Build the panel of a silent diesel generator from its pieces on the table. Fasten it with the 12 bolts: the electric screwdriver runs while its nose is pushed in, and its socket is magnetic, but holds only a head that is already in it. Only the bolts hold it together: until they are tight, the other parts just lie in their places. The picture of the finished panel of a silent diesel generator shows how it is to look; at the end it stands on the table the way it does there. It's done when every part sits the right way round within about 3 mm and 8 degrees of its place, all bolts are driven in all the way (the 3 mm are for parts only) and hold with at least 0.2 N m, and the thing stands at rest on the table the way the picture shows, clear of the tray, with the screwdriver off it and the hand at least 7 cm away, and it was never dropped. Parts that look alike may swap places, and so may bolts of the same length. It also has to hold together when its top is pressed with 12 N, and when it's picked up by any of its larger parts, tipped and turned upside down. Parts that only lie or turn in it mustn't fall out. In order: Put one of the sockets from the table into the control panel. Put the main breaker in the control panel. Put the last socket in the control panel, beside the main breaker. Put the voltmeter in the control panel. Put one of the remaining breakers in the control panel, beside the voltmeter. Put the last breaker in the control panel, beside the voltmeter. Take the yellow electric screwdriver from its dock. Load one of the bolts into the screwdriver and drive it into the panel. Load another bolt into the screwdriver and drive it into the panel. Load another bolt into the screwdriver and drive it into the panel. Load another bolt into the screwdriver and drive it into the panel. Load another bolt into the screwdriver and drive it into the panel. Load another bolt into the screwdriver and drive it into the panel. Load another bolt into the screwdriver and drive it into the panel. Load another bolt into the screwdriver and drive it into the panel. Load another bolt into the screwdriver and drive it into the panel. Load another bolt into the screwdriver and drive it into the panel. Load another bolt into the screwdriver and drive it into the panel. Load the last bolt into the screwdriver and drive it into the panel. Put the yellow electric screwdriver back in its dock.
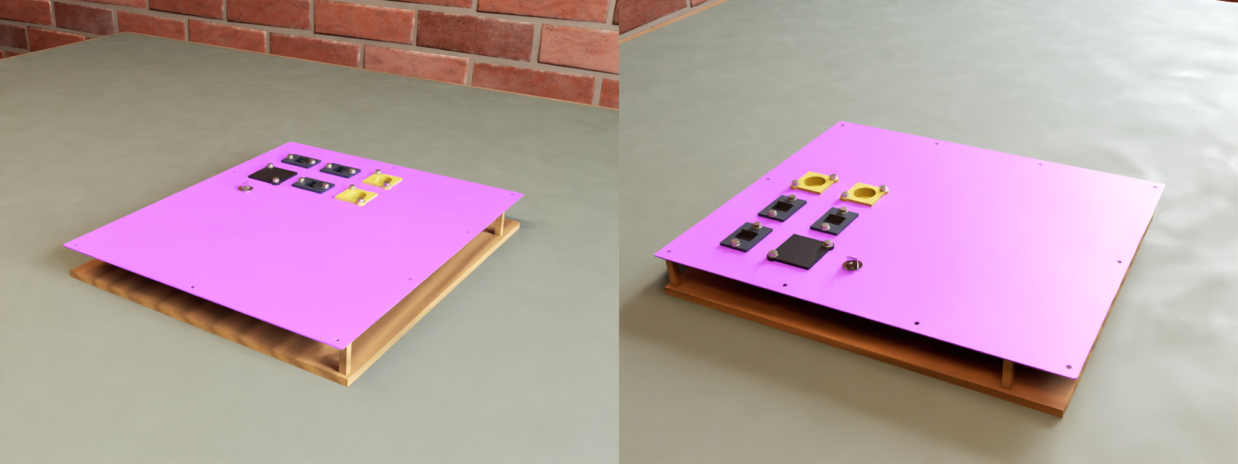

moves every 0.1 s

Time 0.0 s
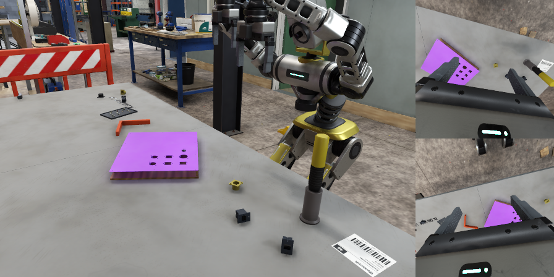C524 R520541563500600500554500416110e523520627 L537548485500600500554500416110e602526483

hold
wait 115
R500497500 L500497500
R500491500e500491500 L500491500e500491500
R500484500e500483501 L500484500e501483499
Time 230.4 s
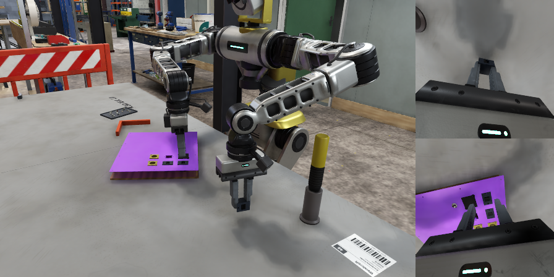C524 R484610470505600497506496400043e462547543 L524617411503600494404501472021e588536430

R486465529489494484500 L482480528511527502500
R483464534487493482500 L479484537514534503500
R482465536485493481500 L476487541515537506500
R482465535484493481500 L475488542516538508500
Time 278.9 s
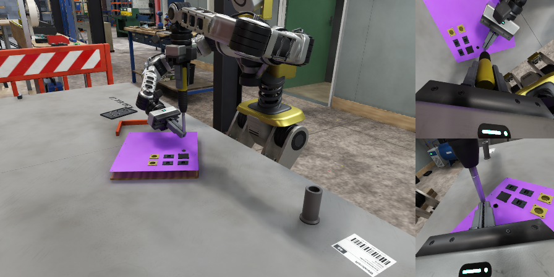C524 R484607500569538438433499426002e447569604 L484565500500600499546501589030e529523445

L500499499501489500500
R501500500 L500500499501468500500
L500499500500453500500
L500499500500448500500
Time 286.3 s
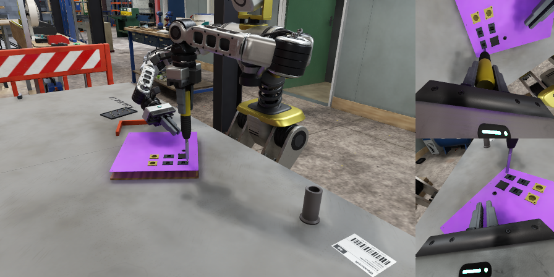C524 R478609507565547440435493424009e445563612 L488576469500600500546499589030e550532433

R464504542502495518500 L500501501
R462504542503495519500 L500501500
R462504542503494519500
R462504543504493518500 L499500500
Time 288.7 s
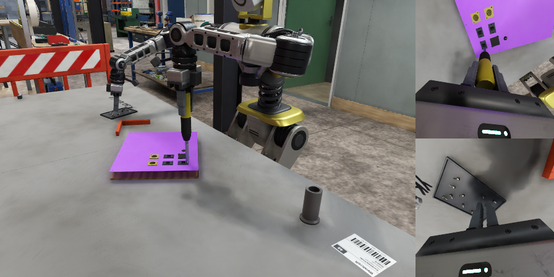C524 R397619604485599497518500402009e459542648 L488577469500600500546500589030e550531433

R500501500
hold
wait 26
L500500500
R500502500 L500502500
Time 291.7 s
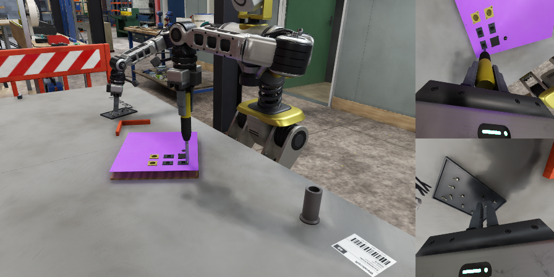C524 R397620604485599497517500402009e459542648 L488577469500600500546500589030e550531433

R500505500 L500505500
R500508501500499500500 L500505500
R500509501 L500505500
R500509500500499500500 L500505500
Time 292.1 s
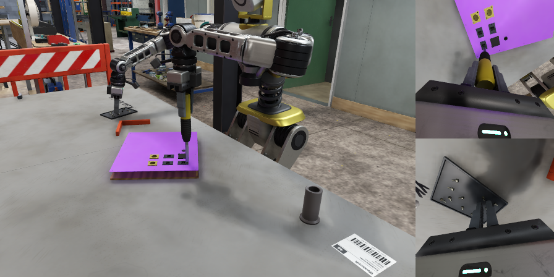C524 R397622605485599497518500402009e459543647 L488578469500600500546500589030e550532433

R500508499
R500505500
hold
R500501500 L500504500
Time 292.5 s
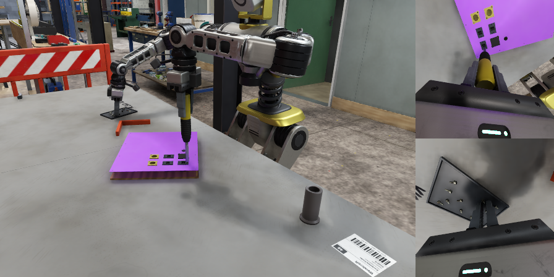C524 R397625604485599497519500402009e459544647 L488579469500600500546500589030e550532433

R500500500500500500491
hold
hold
L501504500
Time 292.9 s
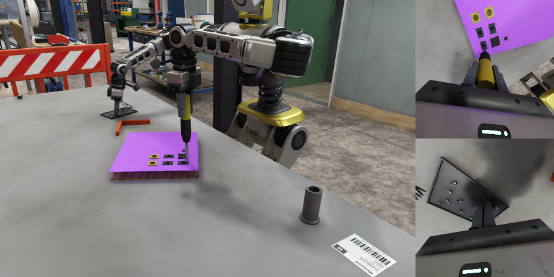C524 R397625604485599497519500402002e459544647 L488579469500600500546500589030e550532433

hold
L500504500
R500499500
R500495500
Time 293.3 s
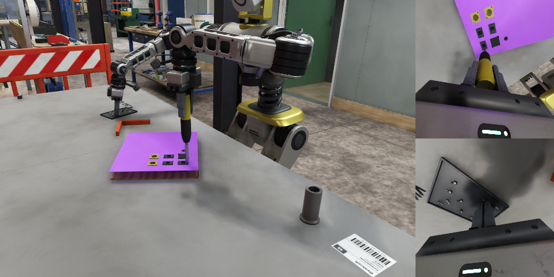C524 R397624605485599497519500402002e459543647 L488579469500600500546500589030e550532433

R500488499 L500504500
R502480496500500499500
R505475491498501498500
R511477482496503496500 L500504500
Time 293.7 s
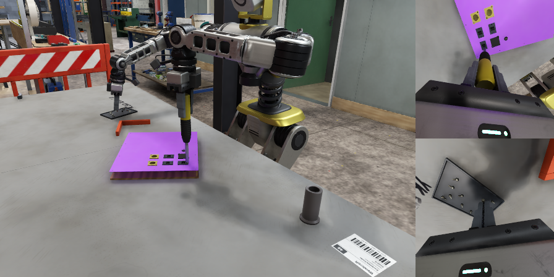C524 R397618603485599497519499402002e460542648 L488579469500600500546500589030e550532433

R517483472493505493500
R523490462491507490500
R529496456489508487500 L500504500
R533499453489509486500e491501490
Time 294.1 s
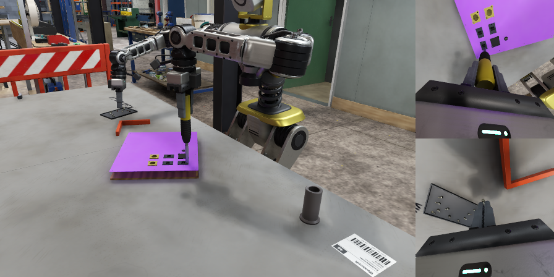C524 R407612588498599484508485402002e458542647 L488579469500600500546500589030e550532433

R534500452489509485500
R532499452489509485500 L500505500
R531500453490508485500
R531499453491508485500
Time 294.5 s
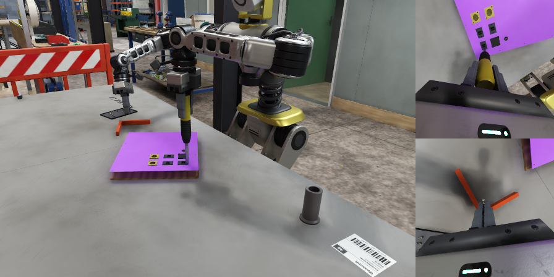C524 R421612568516594469490470405002e454544642 L488579469500600500546500589030e550532433

R531499452491508484500e489506483 L501504500
R531498452491508484500
R530498451491507484500
R531499451492507483500 L500504500
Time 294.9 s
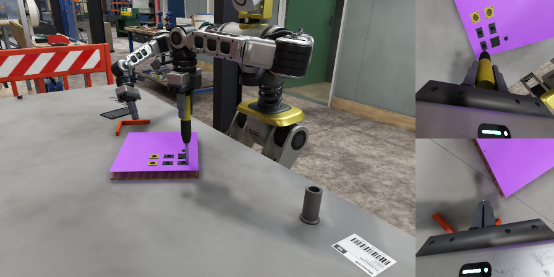C524 R432611550530585456474463411002e450547634 L488579469500600500546500589030e550532433

R530499451493507482500
R530498452493506482500e491514475
R530497453493506483500 L500504500
R529496453494505483500
